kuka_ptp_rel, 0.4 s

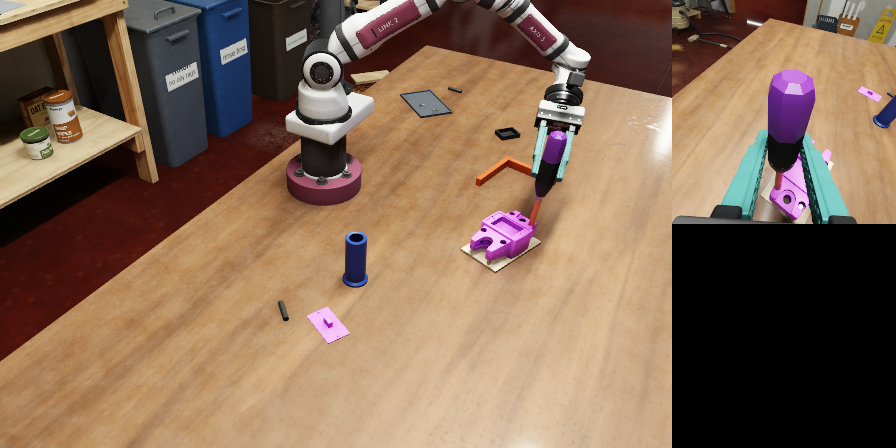R joints -29 51 79 -84 98 -81, 468 32 934, 17 -83 -53, -97 -22 4, 32. Camera 630 -968 1528, -42 68 -61, 85 53 0

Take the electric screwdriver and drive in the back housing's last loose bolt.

PTP_REL {A1 -1.46, A2 0.76, A3 0.57, A4 -2.39, A5 1.77, A6 2.13}
GRIP(22.6)
